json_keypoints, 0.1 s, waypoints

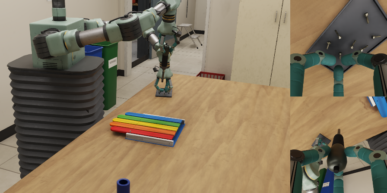R 536 59 1087, -6 23 -97, -99 -16 2, 28, tips 0 -25 144, 18 10 143, -18 10 143. L 530 313 783, 4 3 -100, 27 96 4, 12, tips 0 14 133, 12 -7 132, -12 -7 133. Base. Camera 621 -1565 1421, -10 94 -34, 99 12 2
{"right": {"points": [543.5, 31.6, 1203.2, 560.1, 63.1, 1086.1, 512.6, 55.2, 1087.1], "thumb": [0.0, -24.7, 144.4], "index": [17.7, 10.2, 143.2], "middle": [-18.4, 10.4, 143.3]}, "left": {"points": [524.8, 308.7, 902.3, 534.3, 328.2, 783.2, 525.6, 297.5, 781.8], "thumb": [0.0, 13.8, 133.0], "index": [12.1, -7.0, 132.5], "middle": [-12.1, -7.2, 132.9]}, "base": [0.0, 0.0, 0.000]}

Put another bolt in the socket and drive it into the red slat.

{"right": {"points": [543.7, 31.8, 1205.2, 553.1, 62.1, 1088.2, 519.7, 56.2, 1089.0], "thumb": [-1.0, -9.8, 136.4], "index": [3.9, 2.6, 136.0], "middle": [-1.2, -2.0, 132.3]}, "left": {"points": [525.0, 306.6, 892.0, 537.5, 328.7, 773.7, 530.4, 298.0, 771.4], "thumb": [0.0, 14.6, 132.6], "index": [12.1, -7.3, 132.3], "middle": [-12.1, -7.1, 132.3]}, "base": [0.0, 0.8, 0.001]}
